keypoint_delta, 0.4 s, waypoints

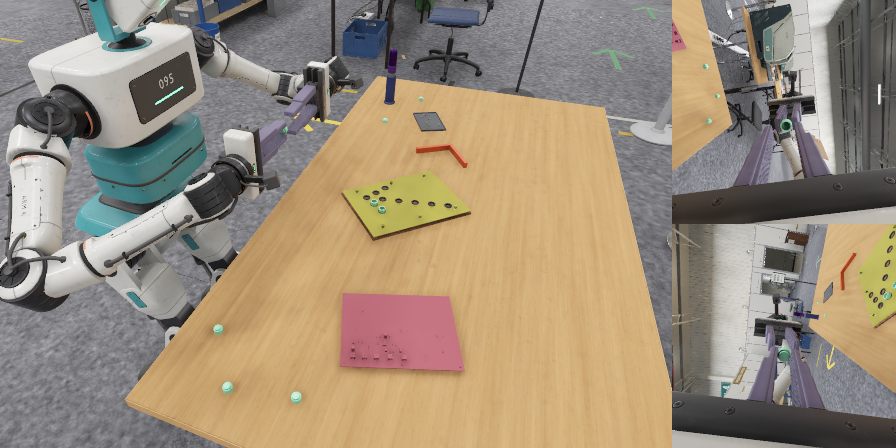R -117 432 810, 35 5 94, -2 100 -5, 19. L -95 434 864, -35 6 -93, -2 -100 -6, 32. Base. Camera 783, 0 64 76, 100 0 0

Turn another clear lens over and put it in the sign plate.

R500498507500491499501482503 L492497496503483501500484495
